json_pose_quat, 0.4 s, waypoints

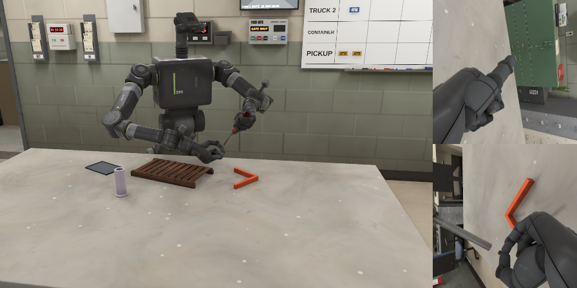R 566 -5 123, -8 99 8, 74 11 -67, 0, tips 18 39 106, 19 52 108, 6 45 63, -10 43 56, -22 42 51. L 717 -37 293, 24 -97 11, -80 -13 58, 0, tips 68 -94 80, 22 -38 70, 5 -32 59, -11 -31 59, -28 -41 71. Base. Camera 1906 -591 618, -88 36 -31, 38 92 -1
{"right": {"position": [0.566, -0.005, 0.123], "rotation": [0.683, -0.608, -0.300, -0.271], "gripper": 0.000, "thumb": [0.018, 0.039, 0.106], "index": [0.019, 0.052, 0.108], "middle": [0.006, 0.045, 0.063], "ring": [-0.010, 0.043, 0.056], "little": [-0.022, 0.042, 0.051]}, "left": {"position": [0.717, -0.037, 0.293], "rotation": [0.616, 0.627, -0.231, 0.416], "gripper": 0.000, "thumb": [0.068, -0.094, 0.080], "index": [0.022, -0.038, 0.070], "middle": [0.005, -0.032, 0.059], "ring": [-0.011, -0.031, 0.059], "little": [-0.028, -0.041, 0.071]}, "base": [0.000, 0.000, 0.000]}

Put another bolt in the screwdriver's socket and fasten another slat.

{"right": {"position": [0.576, -0.002, 0.132], "rotation": [0.685, -0.602, -0.292, -0.290], "thumb": [0.018, 0.043, 0.104], "index": [0.020, 0.048, 0.105], "ring": [-0.011, 0.043, 0.056], "little": [-0.021, 0.042, 0.051]}, "left": {"position": [0.717, -0.037, 0.294], "rotation": [0.616, 0.629, -0.230, 0.414], "thumb": [0.065, -0.095, 0.080], "index": [0.023, -0.041, 0.064], "middle": [0.005, -0.035, 0.055], "ring": [-0.011, -0.033, 0.055], "little": [-0.028, -0.041, 0.069]}}
